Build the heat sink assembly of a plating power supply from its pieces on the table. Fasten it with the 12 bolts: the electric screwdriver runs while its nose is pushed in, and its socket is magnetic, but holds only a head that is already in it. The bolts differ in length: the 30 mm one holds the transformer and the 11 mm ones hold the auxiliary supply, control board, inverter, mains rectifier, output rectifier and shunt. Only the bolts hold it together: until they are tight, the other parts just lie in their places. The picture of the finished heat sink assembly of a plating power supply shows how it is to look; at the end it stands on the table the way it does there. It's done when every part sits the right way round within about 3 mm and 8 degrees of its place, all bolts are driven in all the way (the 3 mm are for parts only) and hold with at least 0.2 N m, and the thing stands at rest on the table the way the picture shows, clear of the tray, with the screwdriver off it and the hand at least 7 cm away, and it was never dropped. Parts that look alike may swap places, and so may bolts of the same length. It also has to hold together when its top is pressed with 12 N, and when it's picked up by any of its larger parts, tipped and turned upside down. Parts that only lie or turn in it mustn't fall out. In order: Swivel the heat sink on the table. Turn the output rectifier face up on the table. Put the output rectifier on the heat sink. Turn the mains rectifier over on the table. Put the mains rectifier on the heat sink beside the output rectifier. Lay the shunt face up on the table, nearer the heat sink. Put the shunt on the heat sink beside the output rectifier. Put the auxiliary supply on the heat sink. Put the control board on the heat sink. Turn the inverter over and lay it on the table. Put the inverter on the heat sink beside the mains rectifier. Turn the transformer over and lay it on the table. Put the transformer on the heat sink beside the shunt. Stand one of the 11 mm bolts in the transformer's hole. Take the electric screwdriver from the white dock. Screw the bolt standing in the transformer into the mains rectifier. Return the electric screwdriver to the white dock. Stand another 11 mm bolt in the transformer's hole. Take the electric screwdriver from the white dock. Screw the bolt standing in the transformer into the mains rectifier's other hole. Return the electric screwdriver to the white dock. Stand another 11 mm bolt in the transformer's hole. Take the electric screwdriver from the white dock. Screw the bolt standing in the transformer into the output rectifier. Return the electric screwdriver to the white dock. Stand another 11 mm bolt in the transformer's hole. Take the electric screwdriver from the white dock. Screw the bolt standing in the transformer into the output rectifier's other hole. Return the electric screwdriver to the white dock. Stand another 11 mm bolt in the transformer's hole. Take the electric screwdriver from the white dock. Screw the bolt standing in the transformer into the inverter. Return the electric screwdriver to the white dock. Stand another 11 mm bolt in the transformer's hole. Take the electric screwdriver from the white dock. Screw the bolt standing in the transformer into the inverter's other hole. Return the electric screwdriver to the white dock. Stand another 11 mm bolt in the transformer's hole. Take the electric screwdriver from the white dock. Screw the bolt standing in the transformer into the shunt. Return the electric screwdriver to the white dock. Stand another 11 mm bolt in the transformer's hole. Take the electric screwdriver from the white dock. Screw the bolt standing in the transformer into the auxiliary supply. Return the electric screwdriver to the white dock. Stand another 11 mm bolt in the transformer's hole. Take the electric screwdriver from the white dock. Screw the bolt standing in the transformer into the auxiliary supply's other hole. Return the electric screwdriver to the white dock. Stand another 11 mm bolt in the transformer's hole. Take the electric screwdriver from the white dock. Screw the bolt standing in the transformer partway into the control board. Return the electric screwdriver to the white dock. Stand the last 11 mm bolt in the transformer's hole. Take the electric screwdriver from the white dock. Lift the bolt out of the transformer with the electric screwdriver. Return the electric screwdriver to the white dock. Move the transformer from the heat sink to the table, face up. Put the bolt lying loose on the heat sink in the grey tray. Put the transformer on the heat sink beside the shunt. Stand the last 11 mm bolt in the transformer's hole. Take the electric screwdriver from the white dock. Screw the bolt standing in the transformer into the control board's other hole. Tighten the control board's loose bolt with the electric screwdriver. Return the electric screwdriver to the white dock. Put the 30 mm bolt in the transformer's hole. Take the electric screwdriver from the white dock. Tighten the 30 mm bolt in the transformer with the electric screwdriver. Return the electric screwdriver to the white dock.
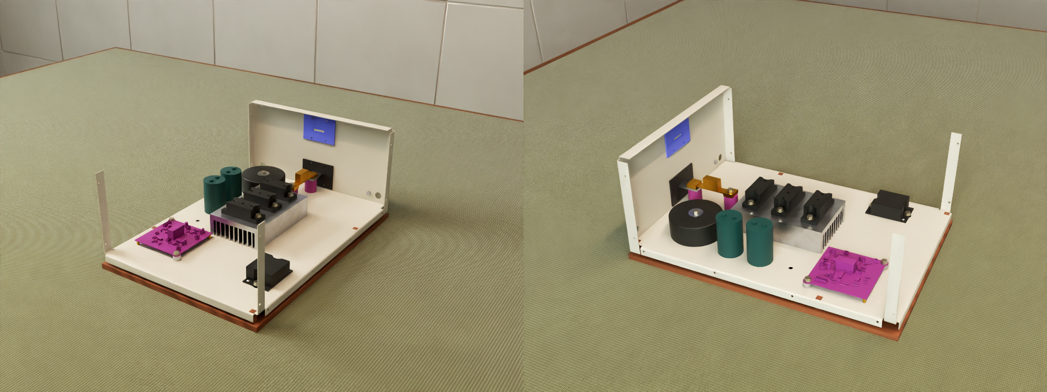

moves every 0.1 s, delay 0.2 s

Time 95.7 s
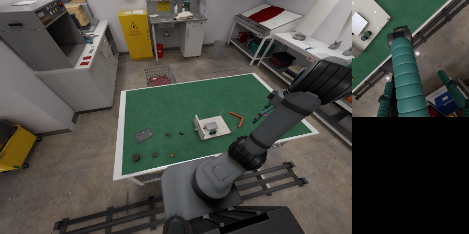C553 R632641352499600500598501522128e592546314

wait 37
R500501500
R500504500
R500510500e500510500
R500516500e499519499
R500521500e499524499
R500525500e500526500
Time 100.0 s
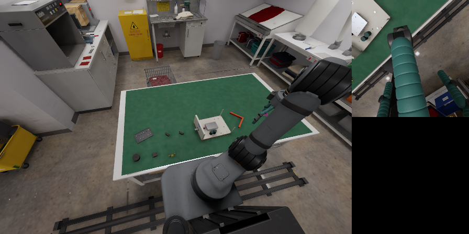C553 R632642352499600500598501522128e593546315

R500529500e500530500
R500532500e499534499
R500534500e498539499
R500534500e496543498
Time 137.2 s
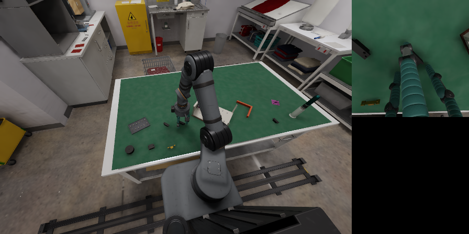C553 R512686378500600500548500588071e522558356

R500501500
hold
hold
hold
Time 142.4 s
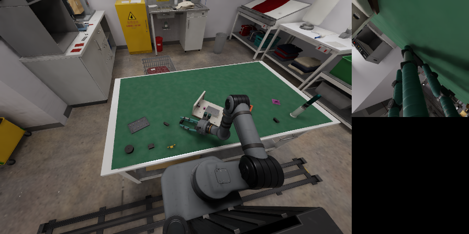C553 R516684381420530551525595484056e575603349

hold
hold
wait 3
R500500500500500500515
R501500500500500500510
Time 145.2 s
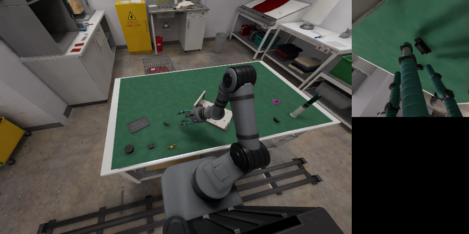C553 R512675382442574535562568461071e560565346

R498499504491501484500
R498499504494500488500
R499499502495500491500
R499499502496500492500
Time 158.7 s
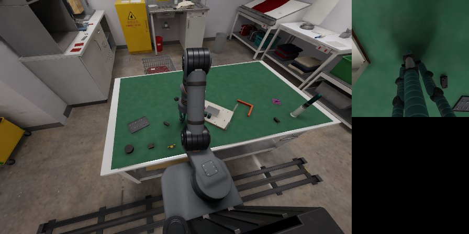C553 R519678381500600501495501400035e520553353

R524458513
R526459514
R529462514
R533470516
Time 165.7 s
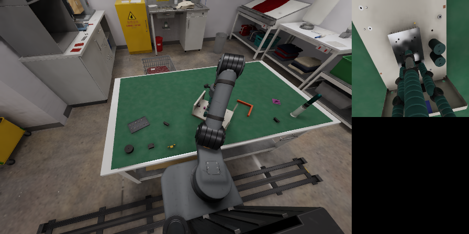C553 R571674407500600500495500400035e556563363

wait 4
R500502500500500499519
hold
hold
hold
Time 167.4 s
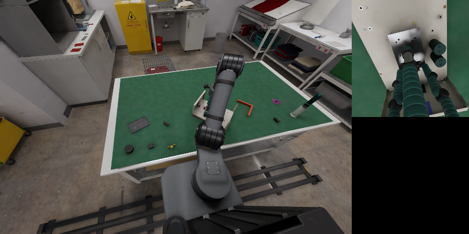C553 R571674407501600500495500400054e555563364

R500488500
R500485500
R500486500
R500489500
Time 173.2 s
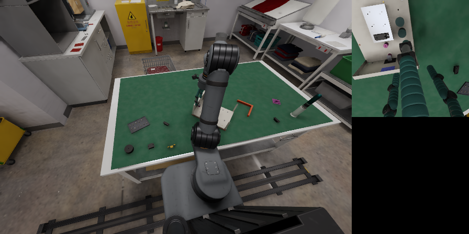C553 R545649398500600500503500400080e539548347

R451500484500496500500
R451500484500496501500
R450501483499496501500
R450501484499496500500
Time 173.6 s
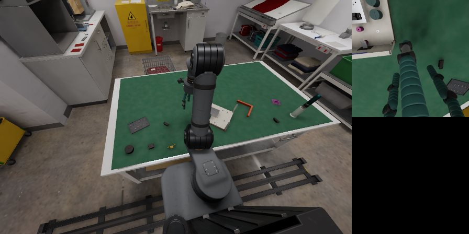C553 R523650391501600500509500400080e525546341

R451502483499496500500
R453504483500496501500
R457510485500496501500
R462520487500497501500
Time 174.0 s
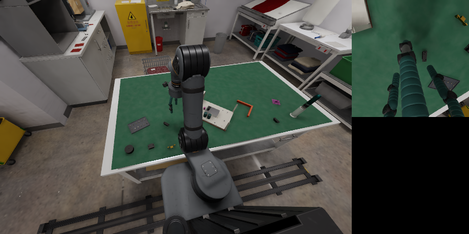C553 R502651383501600500515499401080e514545336

R468529490500497501500
R474534492
R481531494500498500500
R488522496
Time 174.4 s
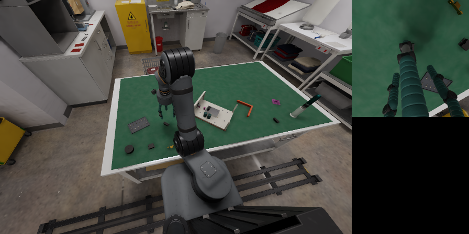C553 R486661378500600500520499402080e503547337

R493512497
hold
hold
hold
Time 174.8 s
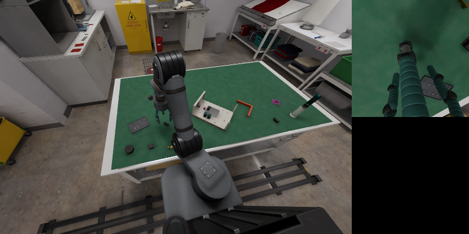C553 R481669376501600499521499402080e497551341

hold
hold
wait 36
R500501500500501500491
R501502501500504500500
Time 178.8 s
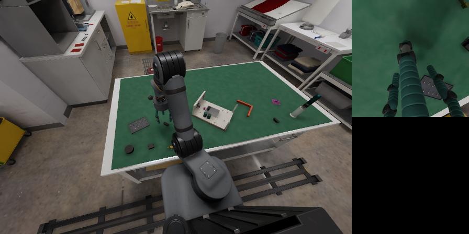C553 R481669376500600500521499402080e497551341

R502502502500508500500
R504504505500515500500
R506507506500522500500
R507510507500529501500
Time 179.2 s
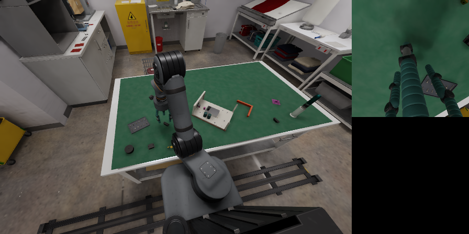C553 R482670377500600499515499401071e497551341

R507511508500532500500
R507510508500530500500
R506508507501525500500
R505506504501518500500
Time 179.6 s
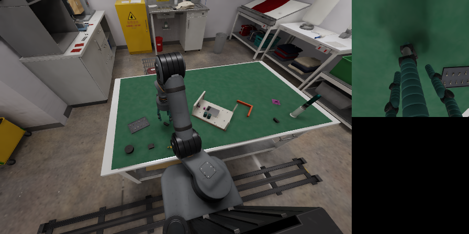C553 R485674380500600499469499405071e497554345

R503503502500511500500
R501501501500505500500
hold
hold
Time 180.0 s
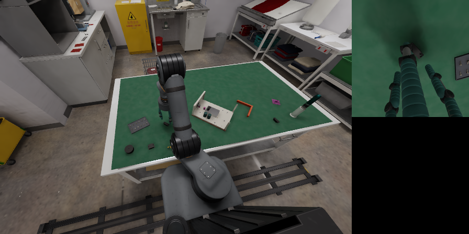C553 R487676382499600499446499416071e498556348

hold
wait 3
R500503500
R500506499
R500510499
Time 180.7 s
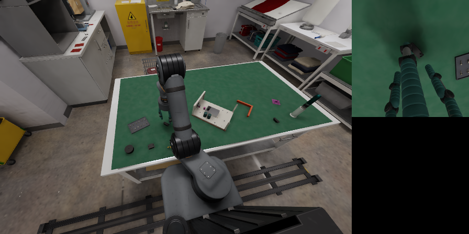C553 R486676382500600499446499416071e497556347

R500514500
R500515500
R500514500
R500510499
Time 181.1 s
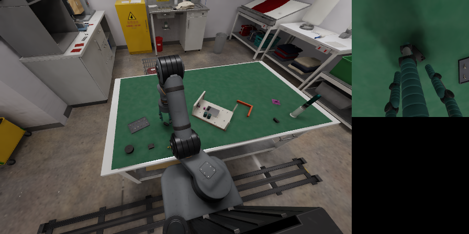C553 R486681382500600499447499416071e497558350

R500506500501500500477
R500503500
R500502500
hold
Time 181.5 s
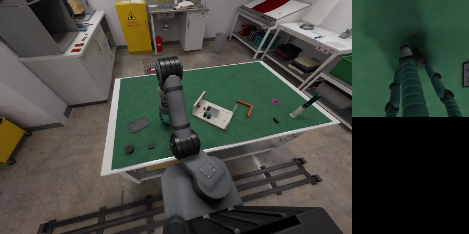C553 R487685382500600500446500416066e496561352

hold
hold
hold
hold
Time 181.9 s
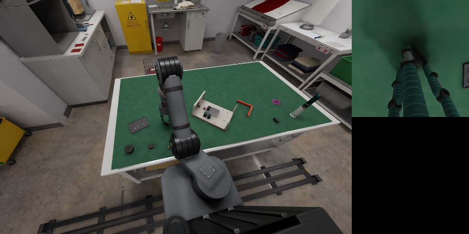C553 R486686382500600500446500416056e495561352

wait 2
R500498500
R500495500
R500490500500498500500
R500486499499495500500
R501486499499488500500
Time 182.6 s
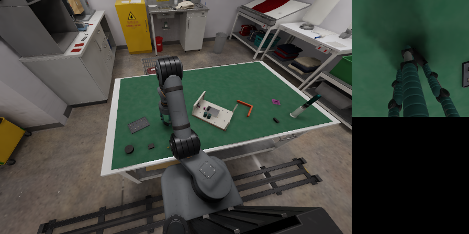C553 R487685382500600500446500416055e496561352

R502489498500480499500
R504493497500471500500
R505497496500465500500
R505500496500462502500
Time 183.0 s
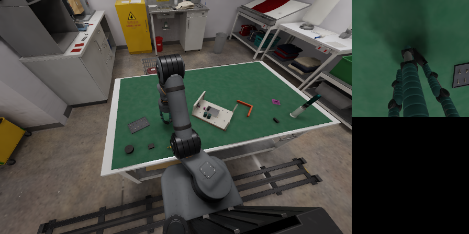C553 R487679381500600500463500407055e497557349

R504501496501462505500
R504500497502466509500
R504499497503471512500e533495509
R504500497503474514500
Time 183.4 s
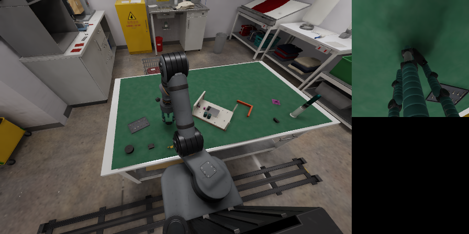C553 R489678380497600500518501402055e501555349

R505500498504476515500e542500510
R503498499505479515500e544503508
R503498497506480515500
R503498498507480516500
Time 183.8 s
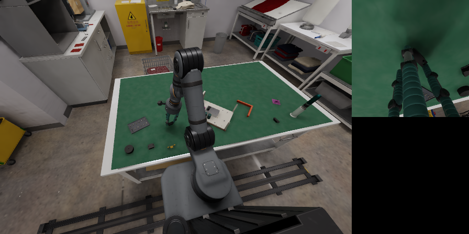C553 R490678378478598501555513417055e515553352

R502498499508481516500
R502498499510481517500e538514504
R503498498513480519500
R504497497515479523500
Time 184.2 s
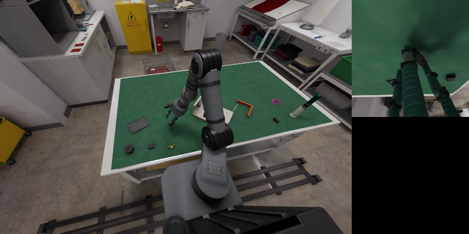C553 R491678377458591502572535440055e531556355

R503497497517480526500
R501497497519482529500
R497497497517488531500
R493497497512493532500
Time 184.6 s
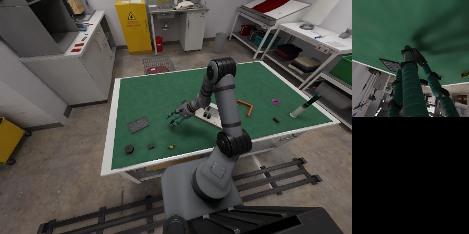C553 R493677376431572503569567474055e548566358

R489501498507497528500
R488506499503499522500
R490509499501500514500
R493511499500501507500
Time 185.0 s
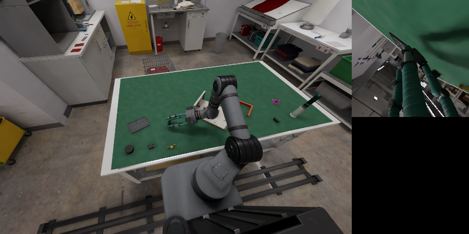C553 R490676375407535504535594498055e560591366

R496509499
R498507499
R500504500500500500500
hold
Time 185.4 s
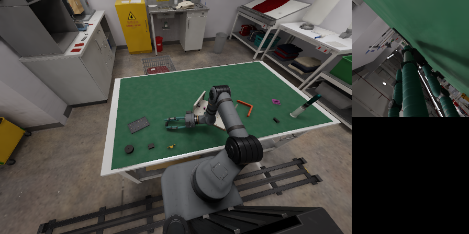C553 R487680375403522505522598499055e559605369

hold
hold
hold
hold
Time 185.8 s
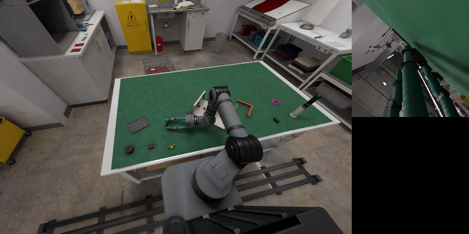C553 R487681375403522505522598499055e559606369

hold
R500501500
R500502500
R500503500
R500503500
R500503499
R500503499
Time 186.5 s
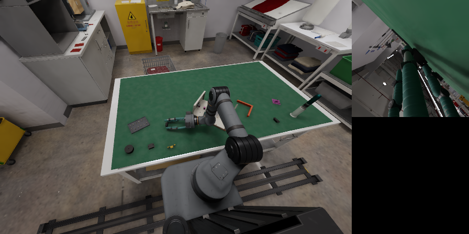C553 R487682375403522505522598499055e559607369

R500500500
hold
hold
hold
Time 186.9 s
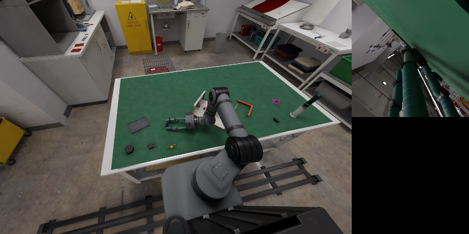C553 R487682375402521505521598499055e559607369

hold
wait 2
R500500499500500500515
R500500499500500500511
hold
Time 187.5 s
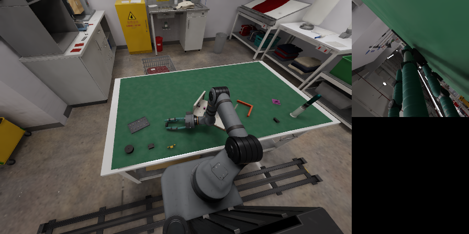C553 R487682375403522505522598499055e559607369

hold
hold
R500499501
hold
R500499500
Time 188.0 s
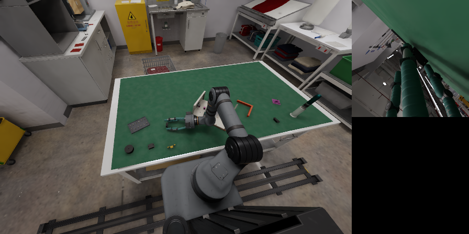C553 R487682375403522505522598499066e559607369

R500497500
R500493500
R500489500500500499500
R499487500500500498500
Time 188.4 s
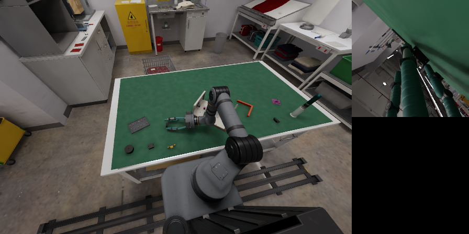C553 R487681375403522505522598499066e559606369

R498487500500500494505
R497490500499500487500
R495493500499499481500
R494497500499499475500
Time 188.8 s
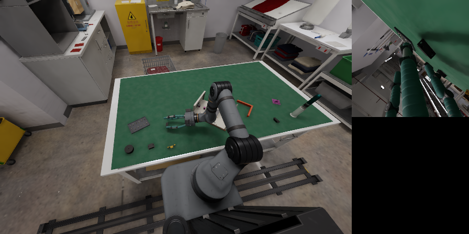C553 R486676375404527505526596499070e558598367

R494500501498500471500
R494501500498500469500
R495501500499500469500
R496500500499500470500
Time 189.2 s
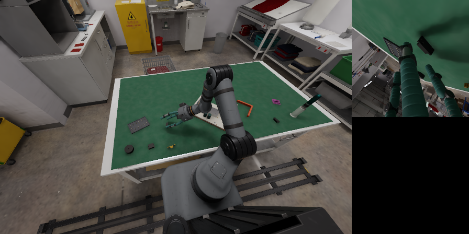C553 R484674375419558503558581497071e547574361

R496500501499500472500
R496500503500500477500
R496500503500500481500
R497500501500500483500
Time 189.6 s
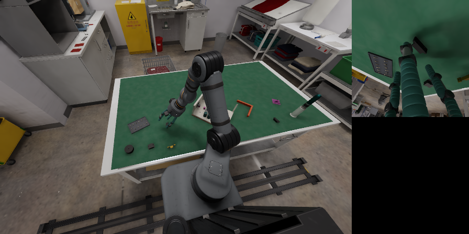C553 R482674374454589501589545496071e530556352

R497500500500500483500
R497500500499500483500
R497501500499500483500
R499501500500500484500
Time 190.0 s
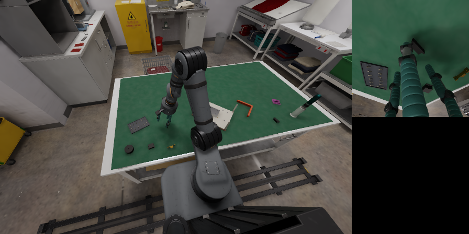C553 R481674374478597500597522495071e514551348

R501500501500500487500
R502500501500500491500
R501501501500500495500
hold
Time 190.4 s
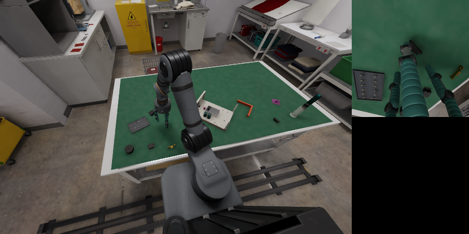C553 R480674374496600499600504495071e502552345

hold
hold
hold
hold
hold
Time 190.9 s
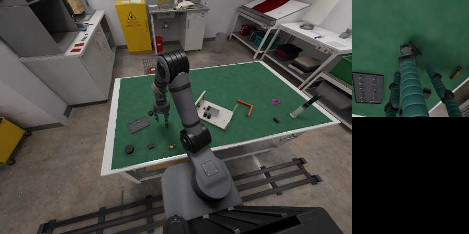C553 R480674375500600499600500495071e499553345

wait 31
R501500500
R501501500
R502501501
R502502501
R502502501
R502502501
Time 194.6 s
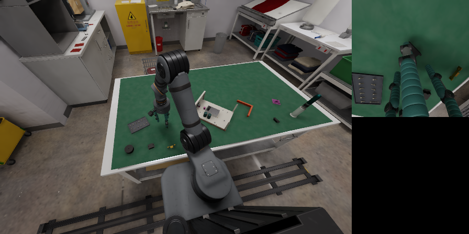C553 R481674375500600499600500495071e500553346

R501501501
hold
hold
hold
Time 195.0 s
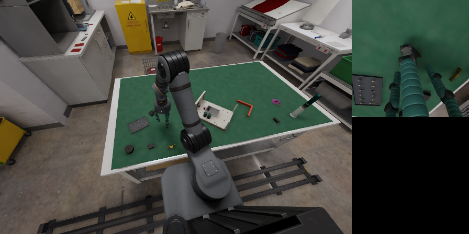C553 R482675375500600499600500495071e500553346

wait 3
R500501500500499500500
R500504500
R500508500
R500513500
R500516500
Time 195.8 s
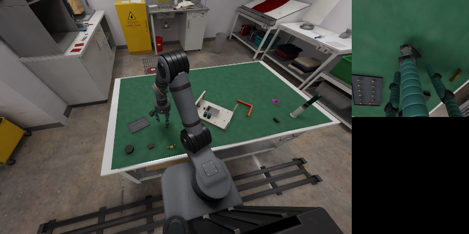C553 R482676375500600499600500496071e499554347

R500515500
R500512500
R500507500
R500504500501500500477
